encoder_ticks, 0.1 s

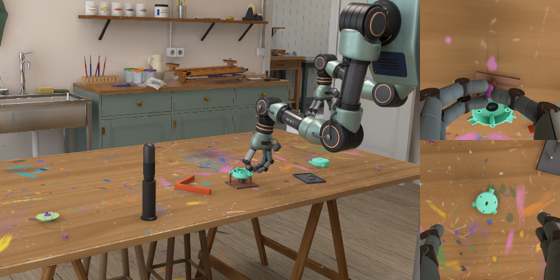R joints 36 -6 76 -5 -112 -88, 589 -195 184, 0 0 -100, 0 100 0, 126, tips 0 -75 146, 12 74 147, -12 74 147. L joints 4 -2 98 -7 -93 -90, 476 246 58, 15 8 -98, -3 100 8, 2, tips 0 10 129, 12 -10 130, -12 -9 131. Torso joints 781. Base. Camera -893 1427 553, 79 -57 -21, -58 -81 3
2460,1983,2908,1991,776,1042,126,0,-75,146,12,74,147,-12,74,147,2093,2025,3165,1972,989,1029,2,0,10,129,12,-10,130,-12,-9,131,781,0,0,2048

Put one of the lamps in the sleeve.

2459,1983,2911,1991,775,1042,126,0,-75,146,12,74,147,-12,74,147,2122,2028,3138,1955,984,1070,0,0,5,127,12,-6,129,-12,-6,129,781,0,0,2048
